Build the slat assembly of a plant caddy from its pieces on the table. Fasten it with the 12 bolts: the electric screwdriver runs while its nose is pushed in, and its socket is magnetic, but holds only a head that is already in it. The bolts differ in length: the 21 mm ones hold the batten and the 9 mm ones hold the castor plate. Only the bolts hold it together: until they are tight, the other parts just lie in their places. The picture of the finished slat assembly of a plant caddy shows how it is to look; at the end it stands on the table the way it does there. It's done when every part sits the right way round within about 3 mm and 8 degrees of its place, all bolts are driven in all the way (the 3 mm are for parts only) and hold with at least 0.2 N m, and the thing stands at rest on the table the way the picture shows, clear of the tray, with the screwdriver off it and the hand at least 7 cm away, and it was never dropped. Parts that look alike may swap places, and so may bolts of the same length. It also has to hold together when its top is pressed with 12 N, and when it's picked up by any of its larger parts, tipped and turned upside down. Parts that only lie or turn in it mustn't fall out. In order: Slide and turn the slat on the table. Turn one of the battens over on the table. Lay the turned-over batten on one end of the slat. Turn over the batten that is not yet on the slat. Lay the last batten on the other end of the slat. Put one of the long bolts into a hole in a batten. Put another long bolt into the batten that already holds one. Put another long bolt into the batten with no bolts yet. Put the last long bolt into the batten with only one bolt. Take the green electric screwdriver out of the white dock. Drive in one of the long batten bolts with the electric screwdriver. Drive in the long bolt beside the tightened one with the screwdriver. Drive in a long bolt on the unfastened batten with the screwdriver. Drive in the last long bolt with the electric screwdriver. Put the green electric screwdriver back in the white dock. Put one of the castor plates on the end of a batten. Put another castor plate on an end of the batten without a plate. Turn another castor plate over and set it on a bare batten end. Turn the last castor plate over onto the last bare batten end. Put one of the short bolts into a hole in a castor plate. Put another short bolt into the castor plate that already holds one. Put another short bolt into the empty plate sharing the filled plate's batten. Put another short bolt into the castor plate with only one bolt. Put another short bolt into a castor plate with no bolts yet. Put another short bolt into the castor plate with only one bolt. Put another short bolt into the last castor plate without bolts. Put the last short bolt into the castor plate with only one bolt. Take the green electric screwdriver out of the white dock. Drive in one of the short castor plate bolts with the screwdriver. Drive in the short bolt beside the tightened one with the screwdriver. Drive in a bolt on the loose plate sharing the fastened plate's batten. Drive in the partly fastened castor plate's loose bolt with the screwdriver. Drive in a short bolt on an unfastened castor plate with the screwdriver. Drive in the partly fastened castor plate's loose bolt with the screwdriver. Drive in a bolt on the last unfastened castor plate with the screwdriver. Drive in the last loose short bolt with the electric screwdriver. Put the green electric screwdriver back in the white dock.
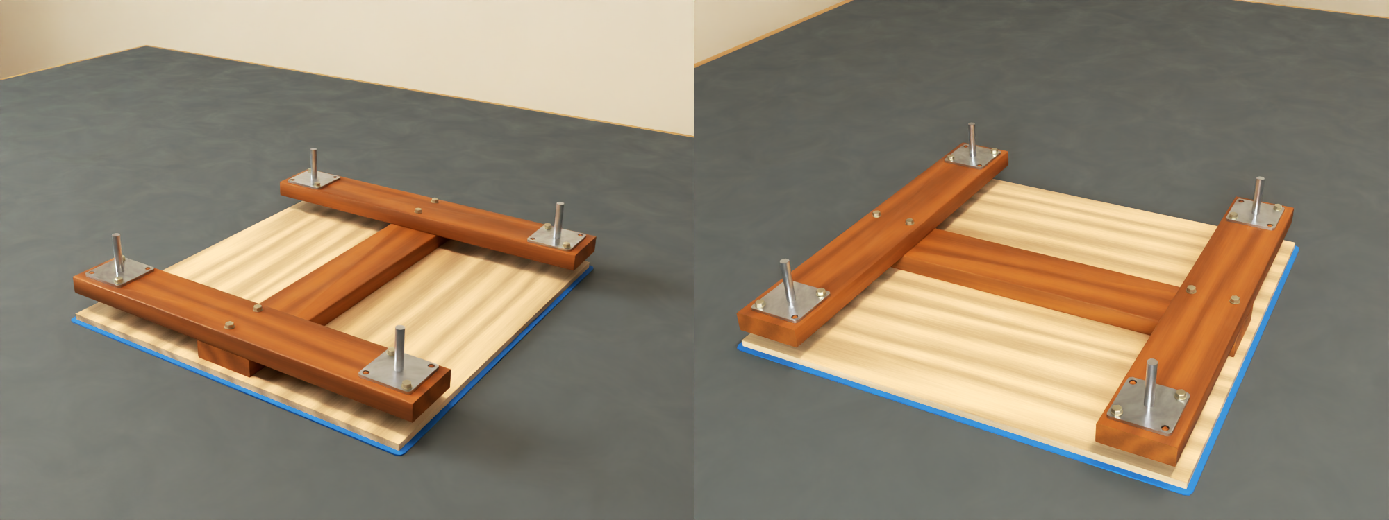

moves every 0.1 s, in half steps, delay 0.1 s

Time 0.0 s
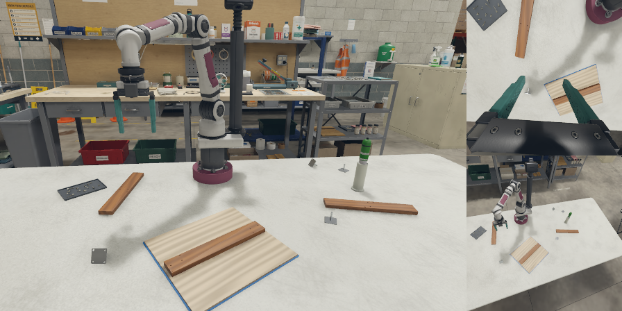C521 R431562450500600500599500514080

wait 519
R502502498
R507508492500504500500
R516516487502510500484
R528530476504518499500
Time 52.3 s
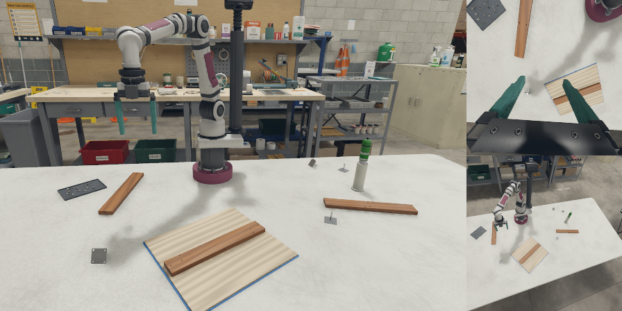C521 R432563449500600500599500512080

R540544465505526497500
R553552458505532497500
R562556454504534499500
R565556450504536501500
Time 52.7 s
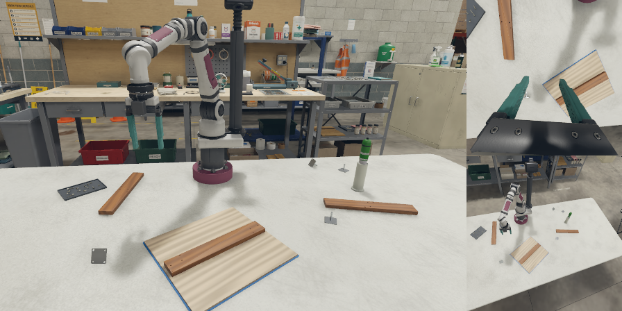C521 R444574440502600505599499488064

R567556449504538501500
R569556449500536502500
R571556450498536502500
R573558448498536502500
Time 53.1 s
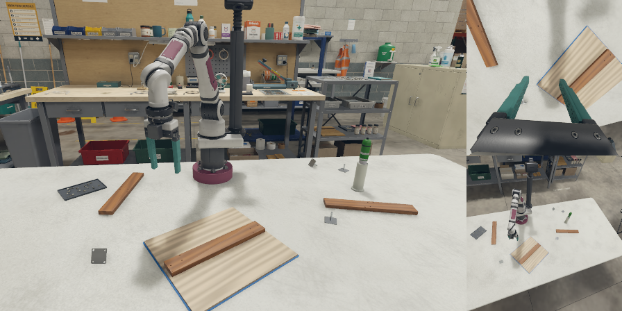C521 R457585430501600508593502465064

R572558446498536502500
R574556446496534503500
R574554446492534502500
R577552447490532500500
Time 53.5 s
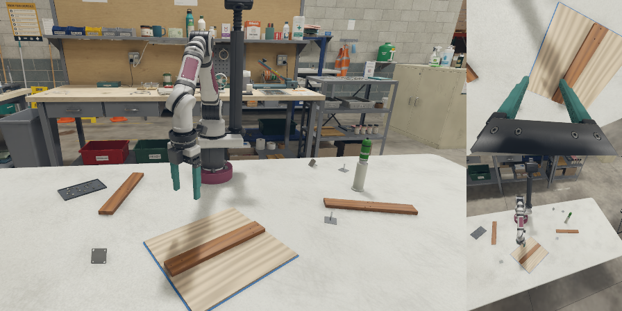C521 R475599418500600507579504439064

R578550451492530500500
R568550455492528500500
R557550461492524500500
R543546473491516498500
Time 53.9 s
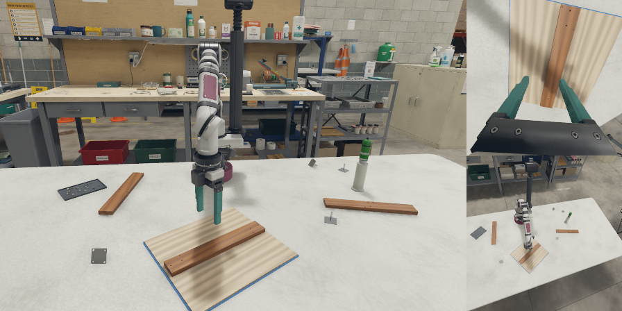C521 R488609409500600503566503425064

R527540482493510497500
R512528491
R505518497498502498500
hold
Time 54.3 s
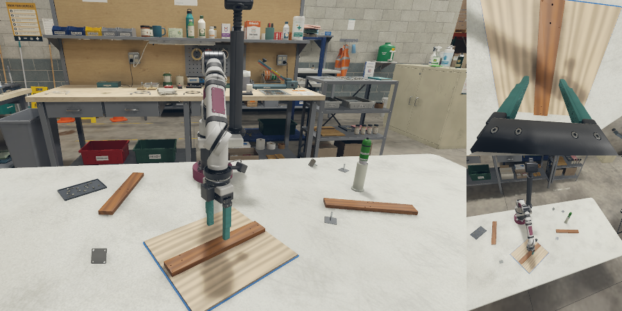C521 R493617406500600500560500420064

hold
hold
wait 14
R500504500
R500510500
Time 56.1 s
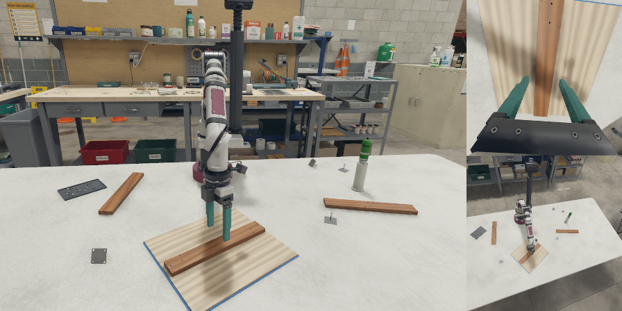C521 R493617406501600500560499420064

R500520500
R502528498
R502530498
R502530500500500500494
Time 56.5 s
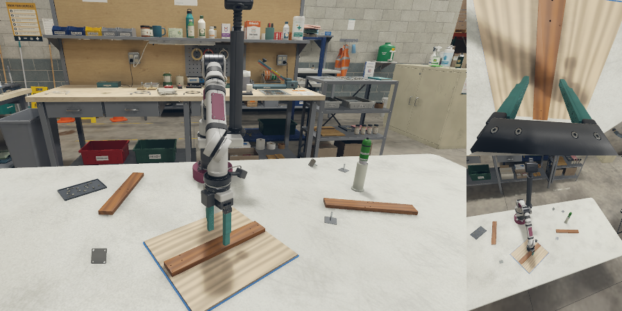C521 R493621406501600500561500420064

R502526502
R502522502
R500516502
R498512502
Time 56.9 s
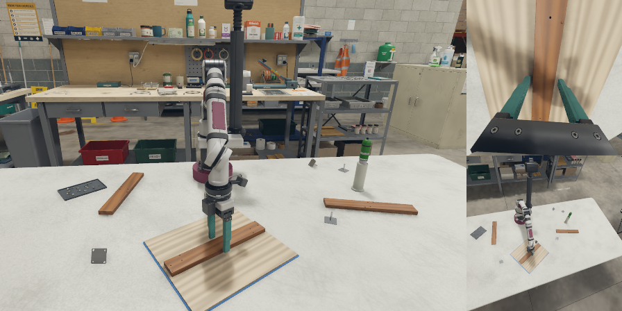C521 R494627406501600500560500420058

hold
hold
R500500500500500500460
R500500500500500500460
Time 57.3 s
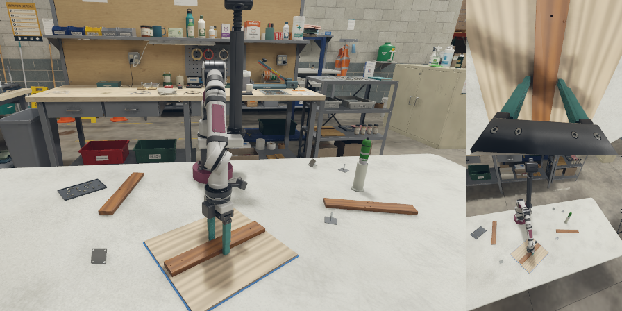C521 R493629406501600500560500420058

R500500500500500500460
R500500500500500500490
R500500500500500500490
R500500500500500500490
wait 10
R500498500
R500494500
R500490502500502500500
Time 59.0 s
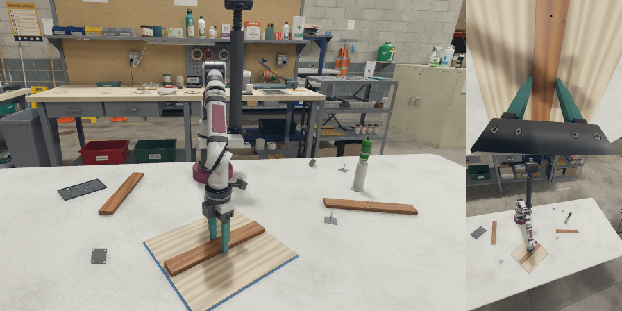C521 R494629406501600500560500420047

R501484504500506500500
R501482504500512500500
R503484504500518500500
R506490507500524500500
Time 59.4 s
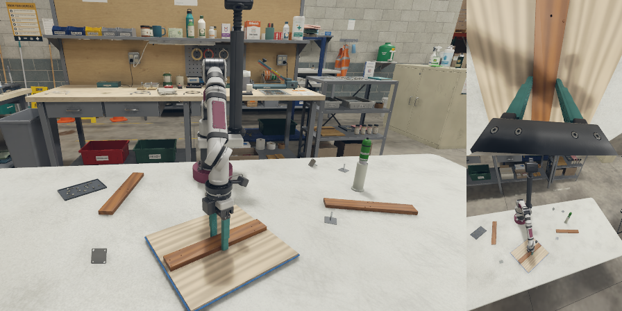C521 R494626407501600500555500416047

R506494511500530500500
R506496511500532500500
R504498509500532500500
R504498511500530500500
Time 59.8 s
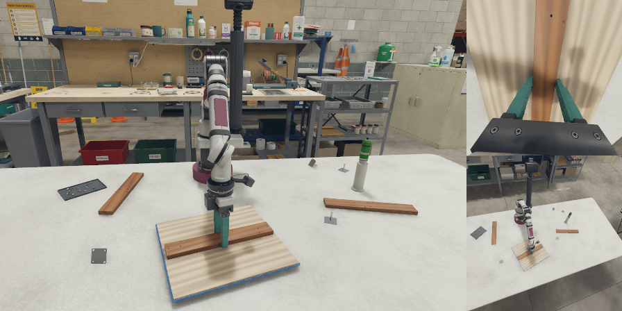C521 R495625409500600500531500405047

R504496511500530500500
R506498509500532500500
R506498509500532500500
R506496509500532500500
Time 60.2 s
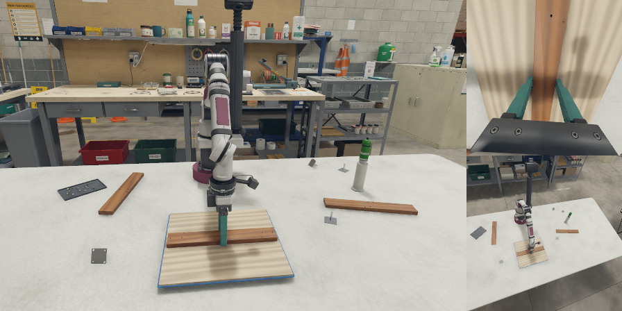C521 R496626411500600499506499400047

R506496511500532498500
R506498511500532498500
R506498511502532500500
R506496511502532500500
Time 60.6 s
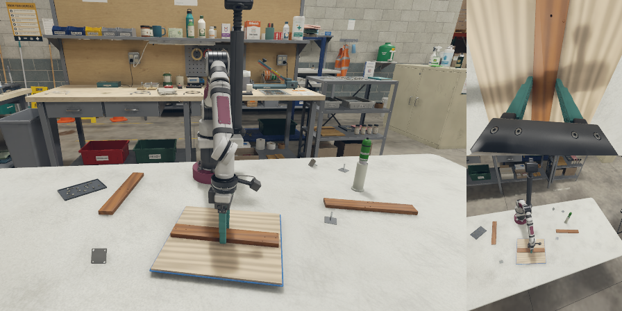C521 R497625413501600499484499401047

R506496511500532500500
R507498513500532500500
R506498511500532500500
R506500509500528500500
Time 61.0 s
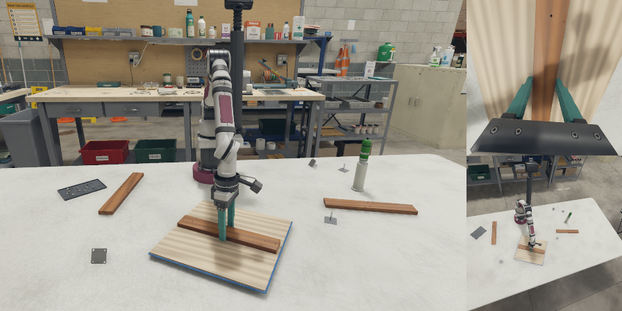C521 R499625416501600500459500409047

R506502509500524500500
R503506505500518500500
R502508502500510500500
R500510502500504500500
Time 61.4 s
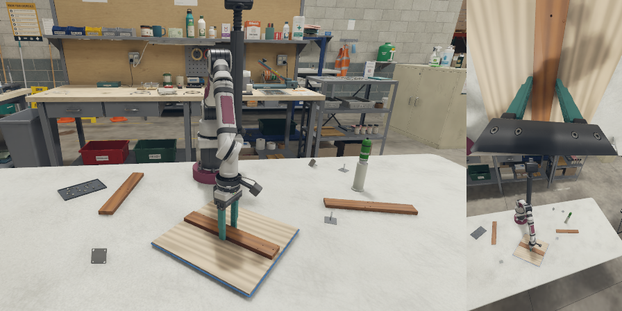C521 R500627417501600499444500417047

R500508502500502500500
R500504500
R500502498
hold
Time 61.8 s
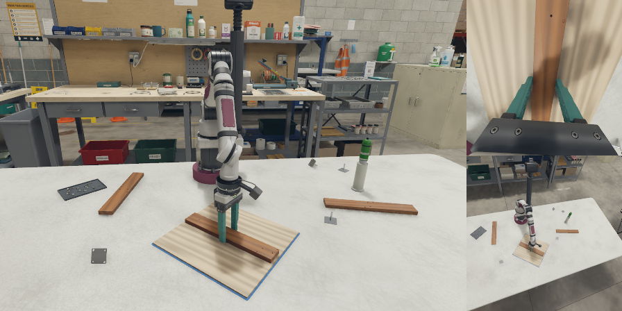C521 R500629417500600499443500418047

hold
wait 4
R500498502
R500500502500500500515
hold
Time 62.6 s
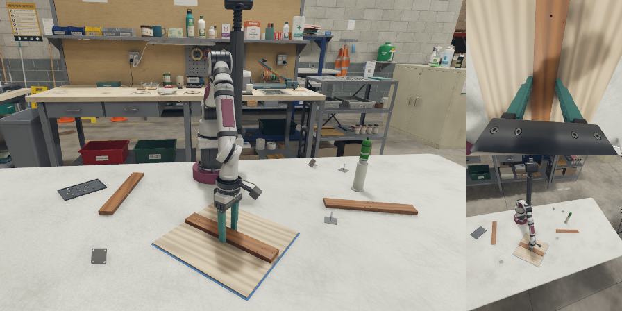C521 R500629418500600499443500418047

hold
hold
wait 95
R500496500
R500492500
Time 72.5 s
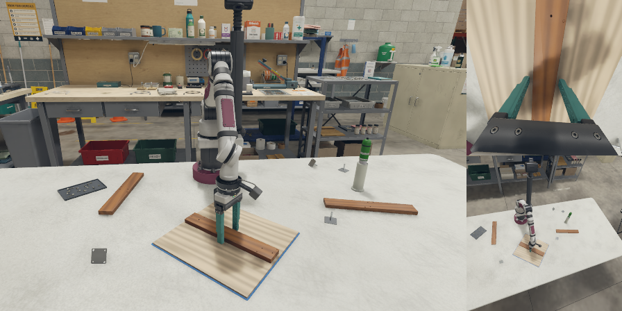C521 R500629418500600499443500418062

R500488500
R500482502
R511478506502498500500
R527478513502496500505
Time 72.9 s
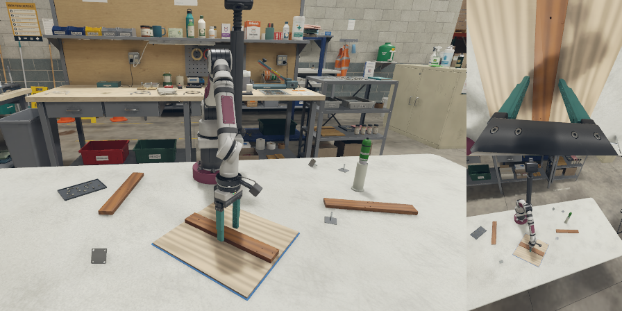C521 R500626418500600499443500418062

R545482521502492502500
R562486532504490501500
R576488541506488501500
R586492548507486503497
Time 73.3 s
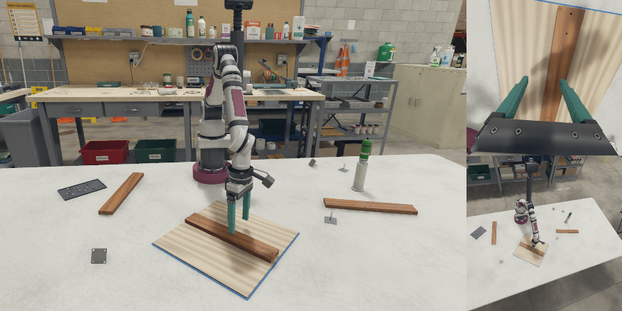C521 R509622422500600501447501415067

R588492551507486503500
R587492553506486501507
R586492551504484499500
R586490549504484499500
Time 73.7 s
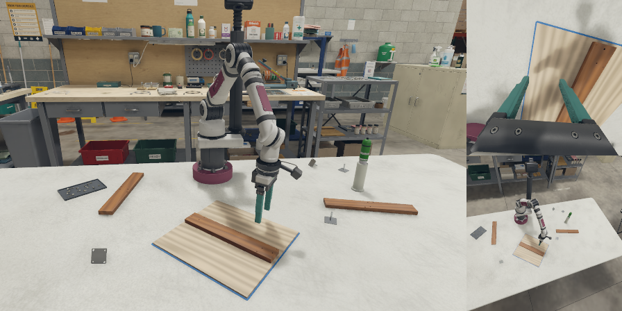C521 R528620433497600505457503410064

R588488549502486500500
R590490549502486500500
R589492547500486498500
R589494545499486496500
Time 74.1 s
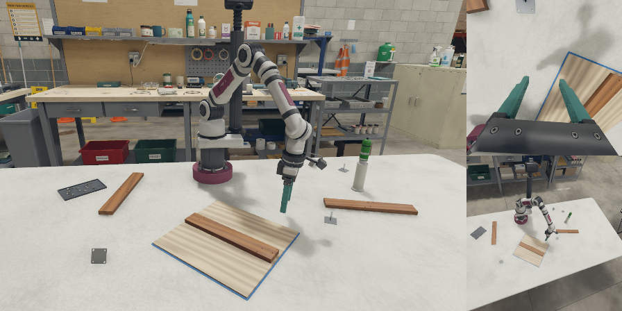C521 R546618444495600505467503406064

R587494545499486496500
R587494545497486496500
R587492545497488495500
R587492545498488492500
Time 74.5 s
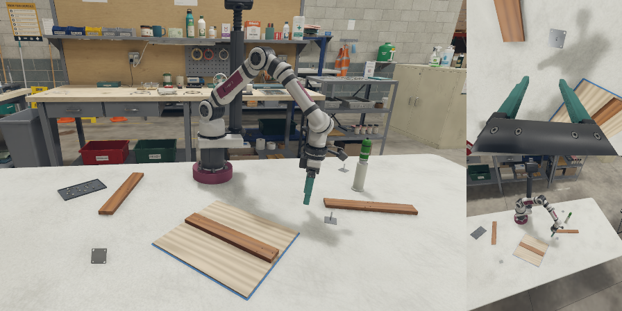C521 R565616454495600503477501403064

R579498545498488492500
R568506541499490494500
R552514532499494494500
R536518523499496494500
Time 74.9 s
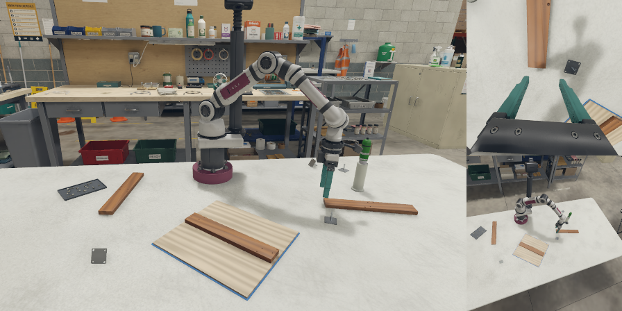C521 R582616463498600500486500401064

R521520514
R509518506
R502510502
hold
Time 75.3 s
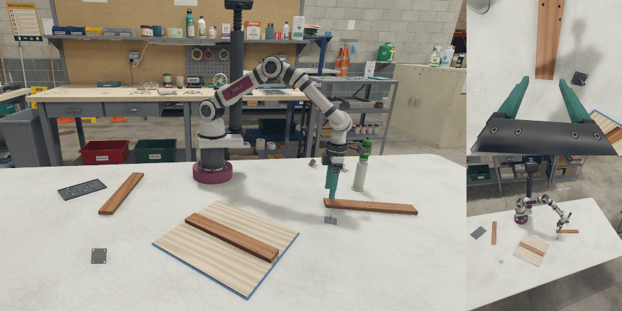C521 R587620467500600500487500401064

hold
hold
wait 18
R500504500
R502508500
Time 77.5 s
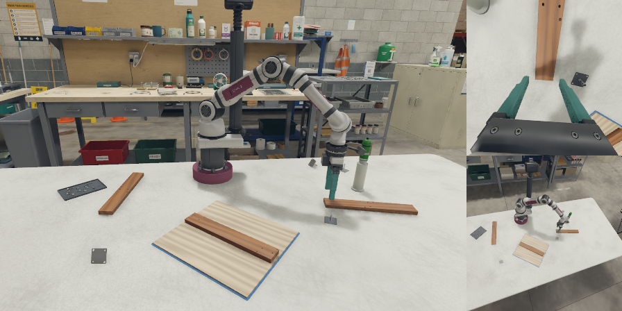C521 R587620467501600500487500401064

R502514500
R500522500
R500528498500498500497
R500528498500498500509
